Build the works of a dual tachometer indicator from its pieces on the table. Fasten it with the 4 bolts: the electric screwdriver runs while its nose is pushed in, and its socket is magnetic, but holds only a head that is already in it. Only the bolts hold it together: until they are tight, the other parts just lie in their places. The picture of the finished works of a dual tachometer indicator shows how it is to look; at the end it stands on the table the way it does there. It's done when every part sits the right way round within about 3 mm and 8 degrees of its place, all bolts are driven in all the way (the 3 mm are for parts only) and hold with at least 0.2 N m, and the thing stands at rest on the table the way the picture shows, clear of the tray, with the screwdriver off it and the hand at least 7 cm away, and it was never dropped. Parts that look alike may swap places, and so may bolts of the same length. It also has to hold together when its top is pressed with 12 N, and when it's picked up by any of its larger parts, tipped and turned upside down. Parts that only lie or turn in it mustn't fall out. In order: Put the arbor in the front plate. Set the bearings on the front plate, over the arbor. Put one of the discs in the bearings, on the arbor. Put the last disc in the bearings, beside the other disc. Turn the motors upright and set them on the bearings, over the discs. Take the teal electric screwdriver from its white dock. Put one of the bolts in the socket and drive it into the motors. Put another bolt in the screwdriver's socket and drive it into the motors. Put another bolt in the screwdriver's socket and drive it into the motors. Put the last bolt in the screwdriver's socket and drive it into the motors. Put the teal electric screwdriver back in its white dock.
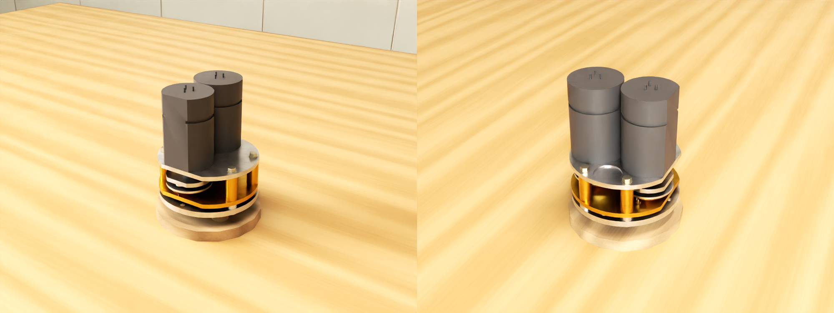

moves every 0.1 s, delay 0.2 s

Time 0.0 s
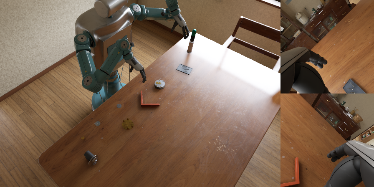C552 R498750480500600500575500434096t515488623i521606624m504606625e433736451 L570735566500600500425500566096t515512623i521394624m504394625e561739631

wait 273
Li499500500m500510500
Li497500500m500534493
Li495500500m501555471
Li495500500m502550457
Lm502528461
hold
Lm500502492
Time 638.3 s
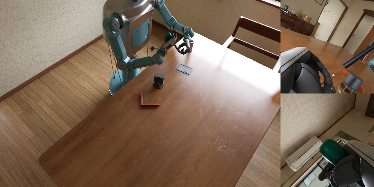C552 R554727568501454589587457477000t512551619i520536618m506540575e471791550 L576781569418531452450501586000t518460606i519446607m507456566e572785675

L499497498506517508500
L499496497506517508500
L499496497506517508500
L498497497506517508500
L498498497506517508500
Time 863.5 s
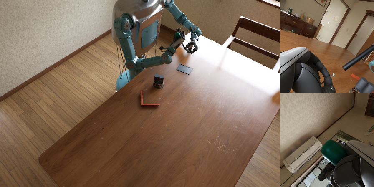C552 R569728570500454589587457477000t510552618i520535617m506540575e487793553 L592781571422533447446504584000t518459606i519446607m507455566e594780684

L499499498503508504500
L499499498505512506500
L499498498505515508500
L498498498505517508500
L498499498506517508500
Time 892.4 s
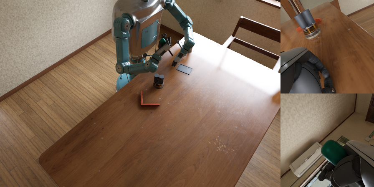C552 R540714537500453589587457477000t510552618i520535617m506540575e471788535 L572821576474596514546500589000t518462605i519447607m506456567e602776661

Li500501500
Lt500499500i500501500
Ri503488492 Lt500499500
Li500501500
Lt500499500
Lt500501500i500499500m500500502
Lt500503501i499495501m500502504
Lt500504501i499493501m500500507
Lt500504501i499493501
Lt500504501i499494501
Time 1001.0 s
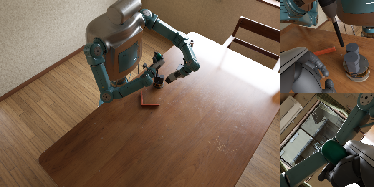C552 R530745528485486598599495515000t510552618i520534617m506541575e448786470 L560788505492595529588493547002t517465606i518441608m506457574e576746569

L523490527498478496500
L523491528498477496500
L524491529498477496500
L526491531498477496500
L528491533499478496500
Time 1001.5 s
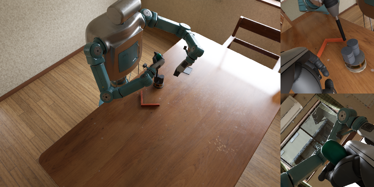C552 R530745528485486598599495515000t510552618i520534617m506541575e448786470 L572783519489597521561490578002t517465606i518441608m506457574e582745594

L530492536499478496500
L531492538498477496500
L531491539498477496500
L530490539498477496500
L530491539498477496500
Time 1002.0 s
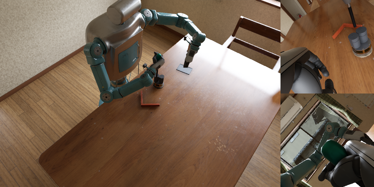C552 R530745528485486598599495515000t510552618i520534617m506541575e448786470 L587778537489598514524489597002t517465606i518441608m506457574e579739620

L531490540498477496500
L532490540499478496500
L532490539499478496500
L531491538498477496500
L530490539498477495500
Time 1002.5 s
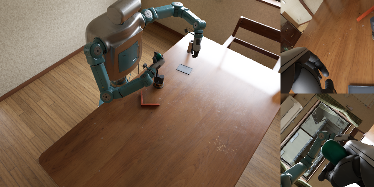C552 R530745528485486598599495515000t510552618i520534617m506541575e448786470 L604773557492599507483492598002t517465606i518441608m506457574e571728640

L530490540498477495500
L528491537499478496500
L525493532499481497500
R500499500 L520494524499485497500
L514495517499490497500
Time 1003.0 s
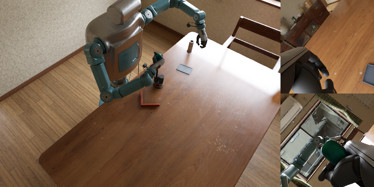C552 R530745528485486598599495515000t510552618i520534617m506541575e448786470 L619769576498600501446498584002t517465606i518441608m506457574e561717651

L508497510500494498500
hold
hold
hold
hold
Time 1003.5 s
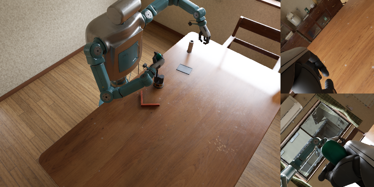C552 R530745528485486598599495515000t510552618i520534617m506541575e448786470 L623767581500600501437500578002t517465606i518441608m506457574e559715653

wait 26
Ri502491494
hold
hold
hold
hold
Ri502492495
hold
hold
hold
hold
hold
hold
hold
hold
hold
hold
hold
hold
hold
Rt510520489
hold
hold
hold
hold
hold
hold
hold
hold
hold
hold
hold
hold
hold
hold
hold
hold
hold
hold
B500501500
B500506500
B500516500
B500527501
B500538501
B500546501
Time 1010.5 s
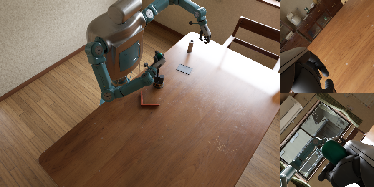C552 R533745532485486598599495515000t510552618i520534617m506541575e452786474 L627767586501600501437500578002t517465606i518441608m506457574e563715657

B500554501
B500559501
B500564502
B500566502
B500567501
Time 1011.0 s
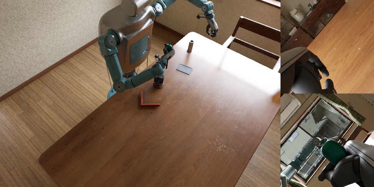C552 R554745555484486598599495515000t510552618i520534617m506541575e473786497 L647767609500600501437500578002t517465606i518441608m506457574e583715680

B500566501
B499563502
B499558502
L499500500 B500552501
B500545501
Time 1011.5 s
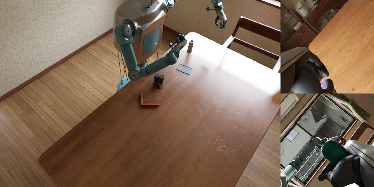C552 R577745582484486598599496516000t510552618i520534617m506541575e496786523 L670767637500600501436500577002t517465606i518441608m506457574e605715707

B500536501
B500525500
L499499499500500500500 B500515500
hold
hold
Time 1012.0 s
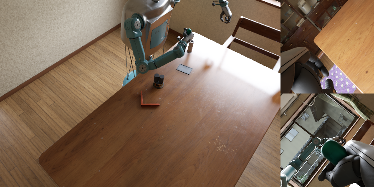C552 R589745596483486598599496516000t510552618i520534617m506541575e508786536 L681767651500600500436500577002t517465606i518441608m506457574e617715721

hold
hold
hold
hold
hold
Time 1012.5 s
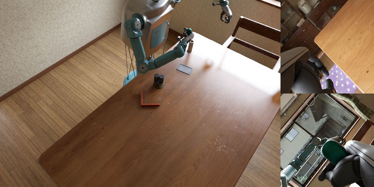C552 R589745596484486598599495516000t510552618i520534617m506541575e508786536 L681767650500600501436500577002t517465606i518441608m506457574e616715721

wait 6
R500499501
R503497504499501500500
R506495509499502500500
R511491517499503499500
R515489524499504499500e517494500
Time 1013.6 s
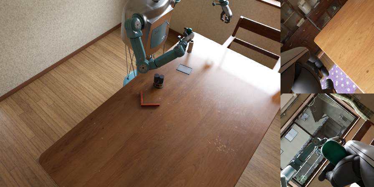C552 R590744597485486598599496515000t510552618i520534617m506541575e509786537 L681767650500600501436500577002t517465606i518441608m506457574e617715721

R519489531499505500500e522490497
R522491537498506500500
R524494541498506500500
R525496542499506500500
R525499542499506500500
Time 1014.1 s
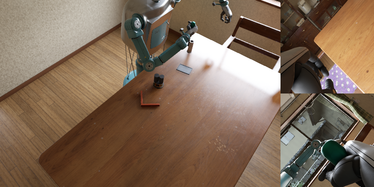C552 R600739614493487599600495507000t510552618i520534617m506541575e521782540 L681767650500600501436500577002t517465606i518441608m506457574e617715721

R523501539499506500500e524494521
R520504532498505500500e520492512
R515508524499504500500e515492506
R510511514499503500500e508494501
R505513506
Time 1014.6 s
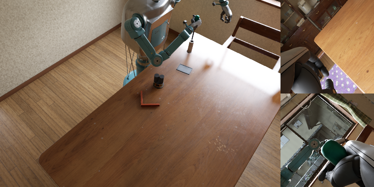C552 R611740632500488599600495499000t510552618i520534617m506541575e532779548 L681767650500600501436500577002t517465606i518441608m506457574e617715721

R502513500
R501513499e498500495
R500510499
R500508500
R500506500
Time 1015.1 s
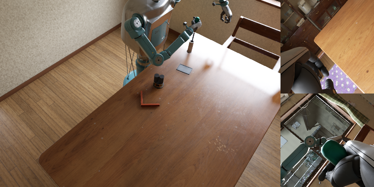C552 R613747634502488599600495497000t510552618i520534617m506541575e532779547 L681767650500600501436500577002t517465606i518441608m506457574e617715721

hold
R500501500
hold
R500500500
hold
hold
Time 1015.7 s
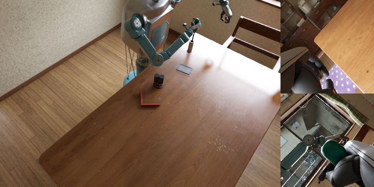C552 R612748634502488599600495497000t510552618i520534617m506541575e532779547 L681767650500600501436500577002t517465606i518441608m506457574e617715721

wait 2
R500502500
R500506500
R500513500
R500518501
R500525501
R501529500
R501530499e487513515
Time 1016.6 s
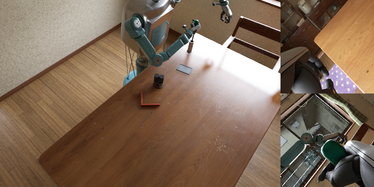C552 R612754634502488599600495497000t510552618i520534617m506541575e529782548 L681767650500600501436500577002t517465606i518441608m506457574e617715721

R500527500e490510512
R500523500e494506507
R500519500e497503503
R501513500e499500500
R500509500e500499499
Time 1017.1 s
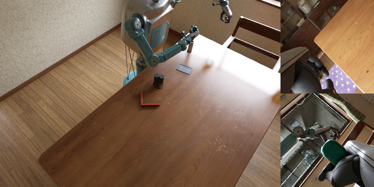C552 R613768634502488599600495497000t510552618i520534617m506541575e524787555 L681767650500600501436500577002t517465606i518441608m506457574e617715721

R500507500e500499497
R500508500499500501500
Re498501500
Re497503503
hold
